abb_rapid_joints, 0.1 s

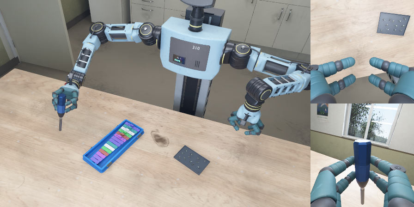R joints 51 82 -71 97 63 26 95, 613 -375 285, 92 39 9, 36 -91 22, 23, tips 19 -19 130, 19 20 131, -19 20 131, -19 -19 131. L joints 71 87 -61 126 -85 99 -61, 363 339 231, 0 0 -100, -18 -98 0, 23, tips 19 20 109, 19 -20 109, -19 -20 109, -19 20 109. Torso joints 674. Base. Camera 1144 276 987, -68 -29 -67, -42 91 3
T_ROB_R: MoveAbsJ [51.0,82.5,-71.2,96.8,63.3,25.7,95.2], vmax, fine, tool0;
T_ROB_R: g_MoveTo 22.8;
T_ROB_R: Set_thumb [18.6,-19.2,129.8];
T_ROB_R: Set_index [18.6,19.8,130.8];
T_ROB_R: Set_middle [-18.6,19.7,130.5];
T_ROB_R: Set_ring [-18.6,-19.4,130.6];
T_ROB_L: MoveAbsJ [71.4,87.2,-61.1,126.5,-84.6,98.9,-60.9], vmax, fine, tool0;
T_ROB_L: g_MoveTo 23.0;
T_ROB_L: Set_thumb [18.5,19.5,109.3];
T_ROB_L: Set_index [18.6,-19.7,109.0];
T_ROB_L: Set_middle [-18.6,-20.0,108.7];
T_ROB_L: Set_ring [-18.6,19.7,109.1];
Set_torso [673.5];
Set_base [0.0,0.0,0.0];

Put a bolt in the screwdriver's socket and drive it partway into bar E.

T_ROB_R: MoveAbsJ [50.1,78.3,-66.7,98.9,78.9,18.0,79.7], vmax, fine, tool0;
T_ROB_R: g_MoveTo 7.9;
T_ROB_R: Set_thumb [18.6,5.8,117.1];
T_ROB_R: Set_index [18.6,-18.3,107.4];
T_ROB_R: Set_middle [-18.6,-17.3,108.1];
T_ROB_R: Set_ring [-18.6,18.5,107.2];
T_ROB_L: MoveAbsJ [71.4,87.3,-61.1,126.5,-84.6,98.8,-60.9], vmax, fine, tool0;
T_ROB_L: Set_index [18.6,-19.3,109.1];
T_ROB_L: Set_middle [-18.6,-20.2,108.8];
T_ROB_L: Set_ring [-18.6,19.5,108.5];
